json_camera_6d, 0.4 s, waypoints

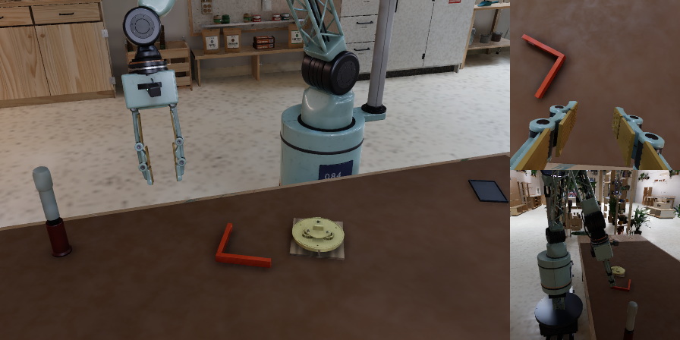R -222 5 1131, 10 97 23, -98 13 -14, 56. Base. Camera 736, 0 -87 -49
{"arm": {"position": [-0.222, 0.005, 1.131], "rotation": [0.162, 0.215, -0.963, -0.982, 0.134, -0.135], "gripper": 0.056}, "base": [0.000, 0.000, 0.000]}

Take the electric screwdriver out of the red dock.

{"arm": {"position": [-0.357, -0.025, 1.062], "rotation": [0.418, 0.268, -0.868, -0.903, 0.229, -0.364], "gripper": 0.056}, "base": [0.000, 0.000, 0.000]}
